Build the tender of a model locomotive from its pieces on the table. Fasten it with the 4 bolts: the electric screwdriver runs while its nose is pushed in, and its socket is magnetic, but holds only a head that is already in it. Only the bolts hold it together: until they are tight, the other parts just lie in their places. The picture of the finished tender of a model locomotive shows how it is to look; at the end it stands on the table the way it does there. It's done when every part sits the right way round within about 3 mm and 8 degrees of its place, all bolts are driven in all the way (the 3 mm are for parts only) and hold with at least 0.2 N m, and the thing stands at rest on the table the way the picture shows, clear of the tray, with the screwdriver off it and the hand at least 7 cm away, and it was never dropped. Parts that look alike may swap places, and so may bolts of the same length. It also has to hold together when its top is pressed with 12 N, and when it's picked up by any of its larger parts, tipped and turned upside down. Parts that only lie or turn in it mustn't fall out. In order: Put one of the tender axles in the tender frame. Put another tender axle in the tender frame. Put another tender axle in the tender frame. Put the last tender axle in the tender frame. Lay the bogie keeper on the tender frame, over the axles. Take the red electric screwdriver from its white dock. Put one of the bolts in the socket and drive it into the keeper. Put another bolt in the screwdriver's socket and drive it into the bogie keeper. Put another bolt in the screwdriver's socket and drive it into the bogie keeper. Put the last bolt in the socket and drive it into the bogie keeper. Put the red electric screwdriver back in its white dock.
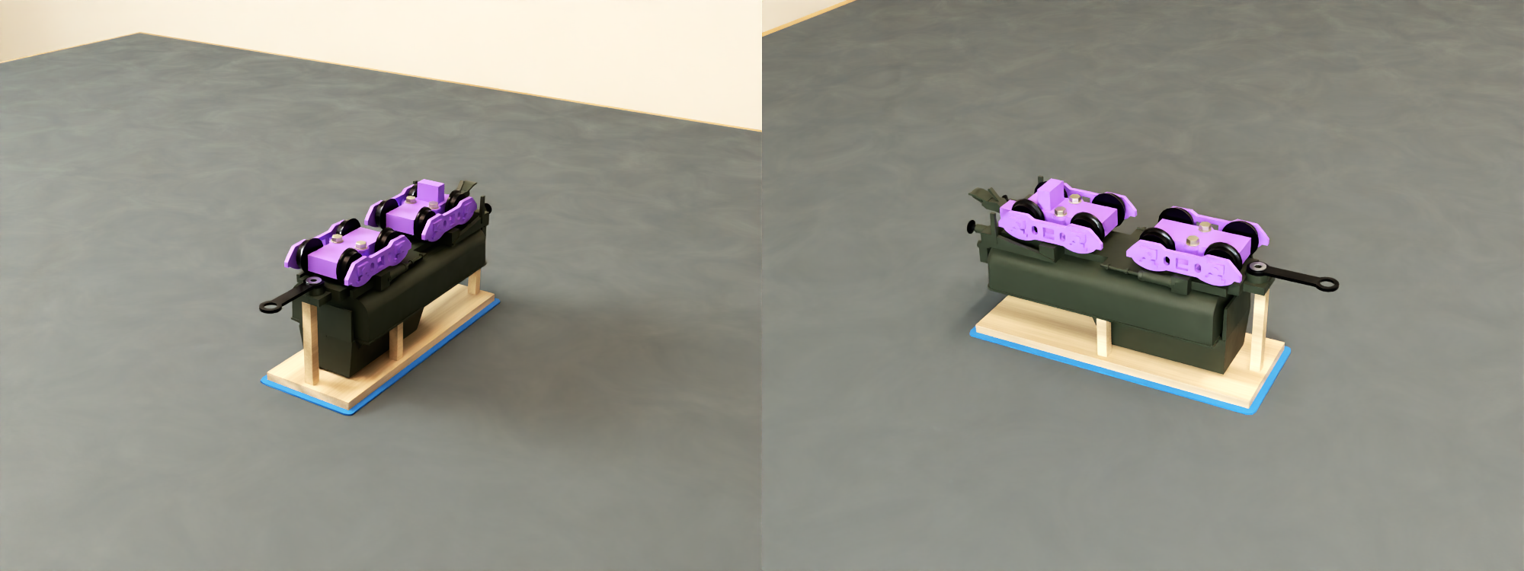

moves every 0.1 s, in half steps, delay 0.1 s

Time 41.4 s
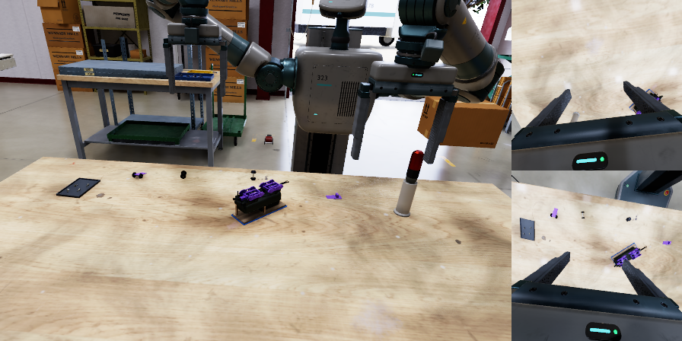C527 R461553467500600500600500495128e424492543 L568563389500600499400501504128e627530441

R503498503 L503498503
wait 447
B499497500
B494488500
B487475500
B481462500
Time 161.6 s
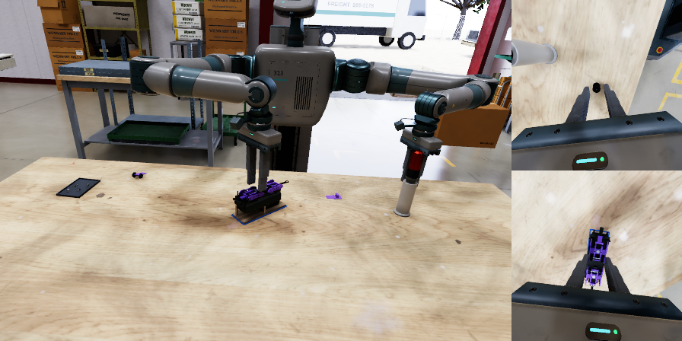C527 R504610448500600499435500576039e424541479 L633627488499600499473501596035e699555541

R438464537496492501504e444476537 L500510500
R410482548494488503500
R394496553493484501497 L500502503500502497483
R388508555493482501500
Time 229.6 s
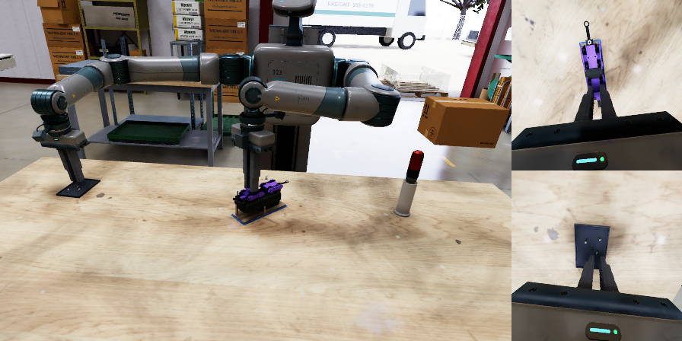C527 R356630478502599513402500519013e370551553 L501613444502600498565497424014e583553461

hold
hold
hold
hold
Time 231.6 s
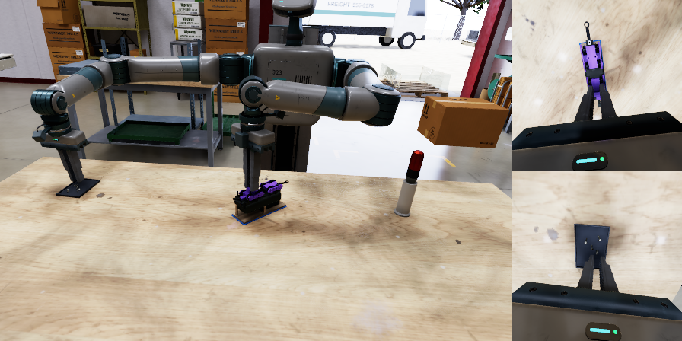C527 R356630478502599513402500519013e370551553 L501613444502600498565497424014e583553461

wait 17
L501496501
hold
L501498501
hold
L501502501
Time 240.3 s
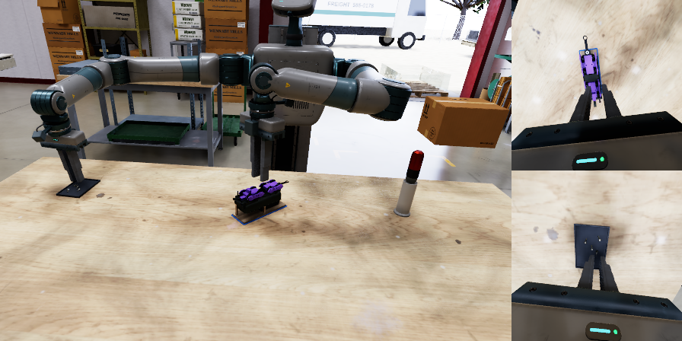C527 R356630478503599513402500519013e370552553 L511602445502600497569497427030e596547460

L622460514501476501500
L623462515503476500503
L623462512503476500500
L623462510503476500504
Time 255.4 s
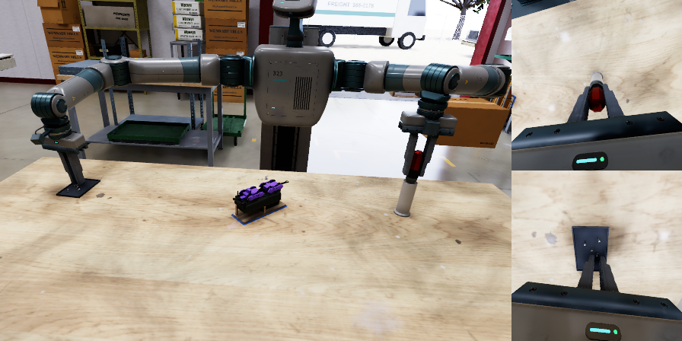C527 R357632478503599513403500526013e370553552 L616602455499600501599501488030e683542507

R501502501
R501502501
R503504500
R503504500
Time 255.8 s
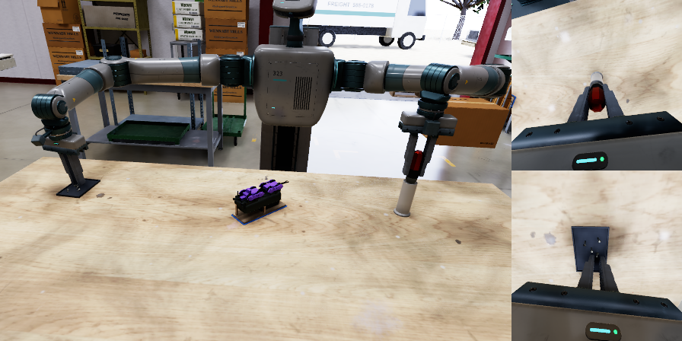C527 R357633478503599513403500526013e370553552 L616602455499600501599501488030e683542507

R501498501 L501500501500500500500
hold
hold
R503498500
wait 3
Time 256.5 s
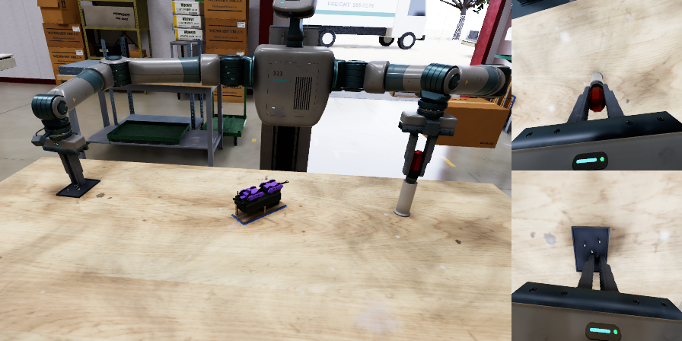C527 R357633478503599513403500526013e370553552 L616602455499600501599501488030e683542507

hold
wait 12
R501498501500500500497
hold
R501496499500500500497
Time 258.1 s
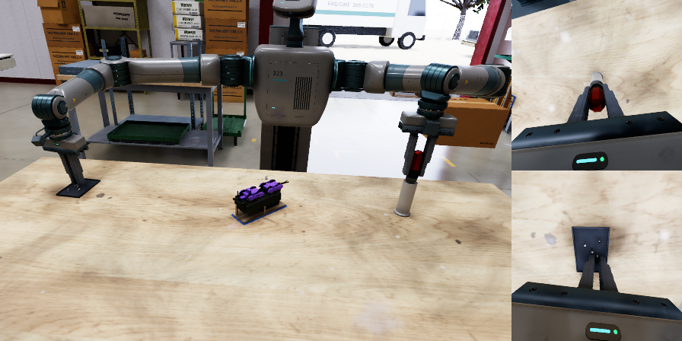C527 R357633478503599513403500526010e370553552 L616602455499600501599501488030e683542507

R500496497
hold
hold
hold
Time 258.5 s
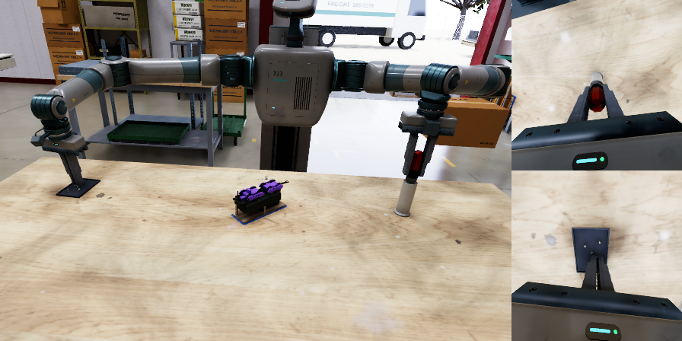C527 R357633477504599513403500526004e370553551 L616602455499600501599501488030e683542507

hold
R501498501499500501497
hold
hold
hold
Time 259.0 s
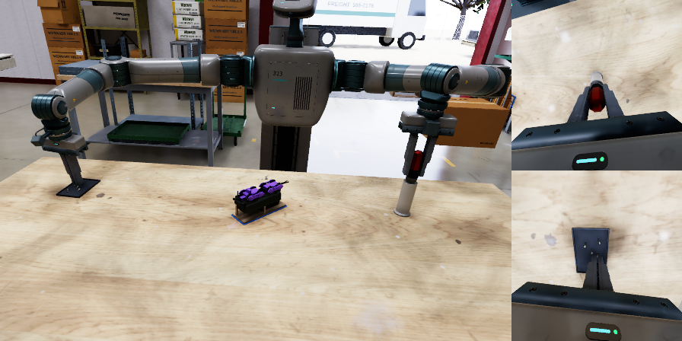C527 R357633477503599513403500526002e370553551 L616602455499600501599501488030e683542507

hold
R501496501500502500506
hold
hold
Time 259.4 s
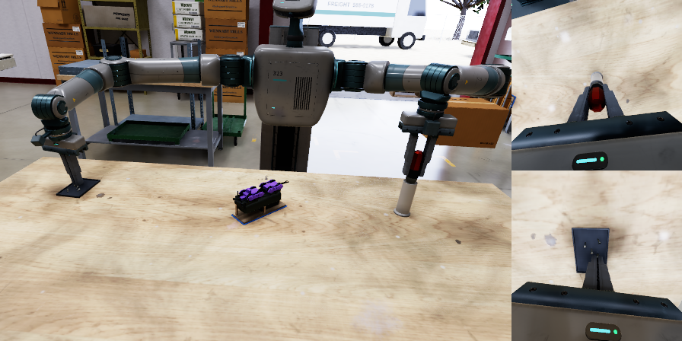C527 R357633477503599513404500526002e370553551 L616602455499600501599501488030e683542507

hold
R501498501
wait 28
R506488500 L501488501
R514470500 L503466500
R535456496500492497500 L501434499
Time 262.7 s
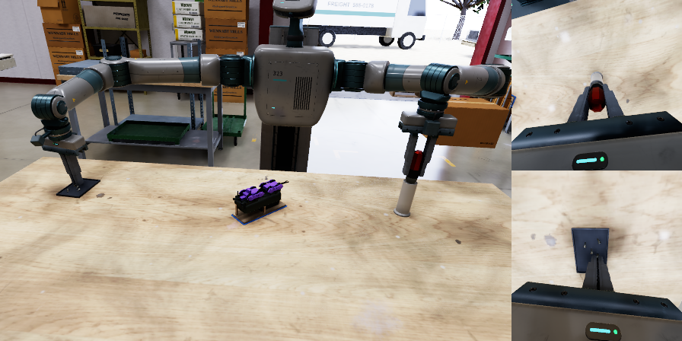C527 R357632477503599513404500526002e370553552 L616601455499600501599501488030e683542507

R566454493497476489500 L501404501
R598466484493460482500 L497386503
R620478479490448476500 L493378504e482446487
R631488476489442475500 L476386501500500503500
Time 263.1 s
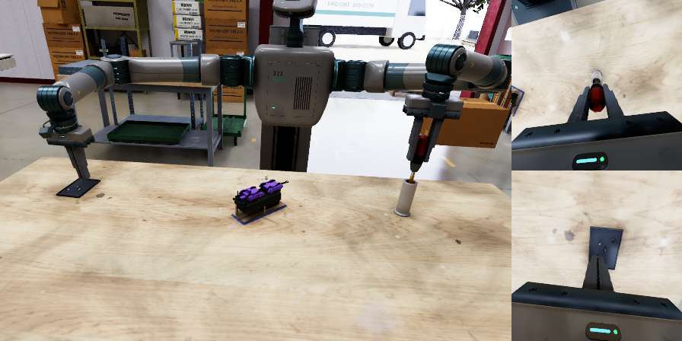C527 R369626475508599511401506511002e370552552 L616585455499600501599501488030e681535506

R636488474487440473500 L446406500500496506500
R636488474484440473500 L411436499500494511500
R631490470482440473500 L385466499501492516500e448472448
R631490467479440473500 L373488497501492518500
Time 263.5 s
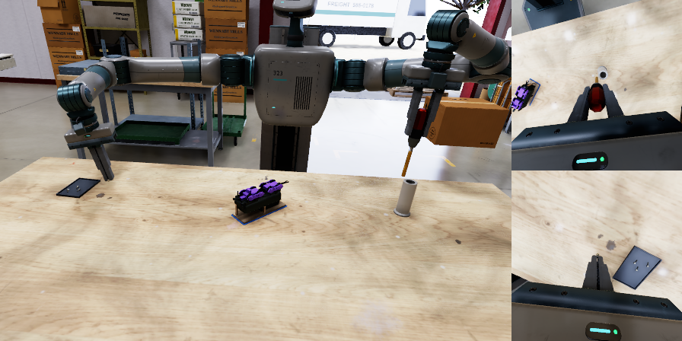C527 R392624471519598508406520474002e371552549 L606570455495600501599505490030e674527499

R634490467479440473500e510500459 L367500497503490520500
R636488469477442475500 L364506497501490521500
R636488469476442476500 L364508497501490521500
R633490471473444476500 L366510496501490521500e439504448
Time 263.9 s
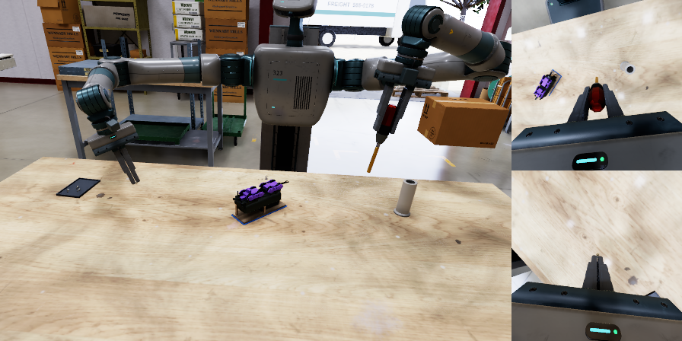C527 R415623465531595505425528440002e372553542 L582570454484599502599516496030e664526489

R636490471470444476500 L367512497501490521500
R636488471469444477500e518510450 L368512496501490521500
R634486470467446479500 L370512497501490521500
R630486471467448479500 L370510497503490523500
